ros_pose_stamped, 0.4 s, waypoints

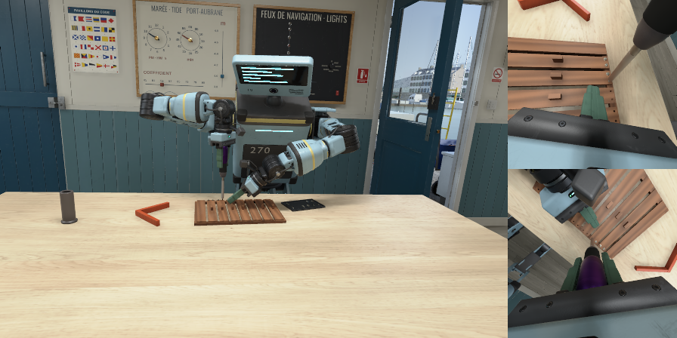R 406 -230 922, 0 -1 -100, 86 -50 0, 34. L 445 -196 789, -13 -73 -67, -98 18 0, 0. Base. Camera 1620 -242 1194, -97 11 -23, 10 99 4
right_pose: {position: {x: 0.4062, y: -0.2300, z: 0.9216}, orientation: {x: 0.867, y: 0.499, z: -0.002, w: 0.003}}
right_gripper: {position: 0.0341}
left_pose: {position: {x: 0.4451, y: -0.1963, z: 0.7891}, orientation: {x: 0.585, y: -0.701, z: 0.263, w: 0.312}}
left_gripper: {position: 0.0000}
base: {forward: 0.0000, left: 0.0000, turn_left: 0.000}

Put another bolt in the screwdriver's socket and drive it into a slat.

right_pose: {position: {x: 0.4060, y: -0.2299, z: 0.9158}, orientation: {x: 0.867, y: 0.499, z: -0.002, w: 0.003}}
right_gripper: {position: 0.0000}
left_pose: {position: {x: 0.4447, y: -0.1957, z: 0.7873}, orientation: {x: 0.586, y: -0.701, z: 0.261, w: 0.311}}
left_gripper: {position: 0.0004}
base: {forward: 0.0001, left: 0.0000, turn_left: 0.000}
